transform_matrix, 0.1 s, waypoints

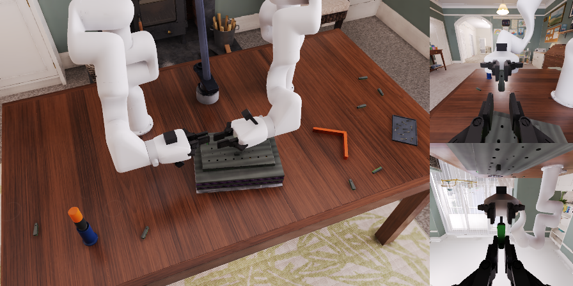R 400 -163 980, 0 100 0, -100 0 0, 9. L 401 -89 945, 0 -100 0, -100 0 0, 26. Camera 1114 -387 1861, -60 23 -77, 35 94 1
right matrix: 0.001 -1.000 0.003 0.400 -0.001 0.003 1.000 -0.163 -1.000 -0.001 -0.001 0.980; gripper: 0.009
left matrix: 0.003 -1.000 -0.001 0.401 0.003 0.001 -1.000 -0.089 1.000 0.003 0.003 0.945; gripper: 0.026

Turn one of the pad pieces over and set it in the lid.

right matrix: 0.016 -1.000 0.002 0.400 -0.002 0.002 1.000 -0.164 -1.000 -0.016 -0.002 0.980; gripper: 0.000
left matrix: 0.000 -1.000 0.001 0.400 0.000 -0.001 -1.000 -0.113 1.000 0.000 0.000 0.945
